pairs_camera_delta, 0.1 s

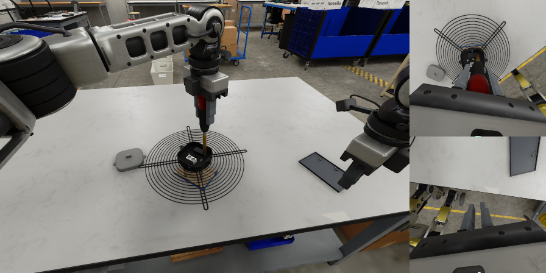R 301 91 371, 1 77 64, 87 -32 38, 14. L 0 -55 474, 0 76 65, 62 50 -60, 35. Base. Head 0 40. Camera 1248, 0 -77 -64

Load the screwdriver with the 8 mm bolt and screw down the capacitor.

R: position x=+0 y=+0 z=+0 | L: position x=+0 y=+2 z=+0 grip=-10 | base forward=+0 left=+0 turn_left=+0.0 | head pan=-0.1 tilt=+0.0
